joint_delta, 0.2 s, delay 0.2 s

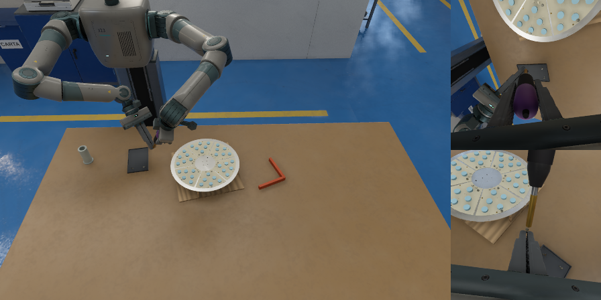R joints 90 5 -113 114 35 -62 -90, 549 166 108, 49 42 -76, 64 -76 -1, 2. L joints 101 37 -108 71 133 -93 -55, 628 230 244, -42 -36 -84, 90 0 -44, 35. Torso joints 690. Base. Camera 1496 468 1109, -67 2 -74, 3 100 0

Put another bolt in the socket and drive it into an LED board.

R504502503500505504497501 L500499501498501499499465 B500500500
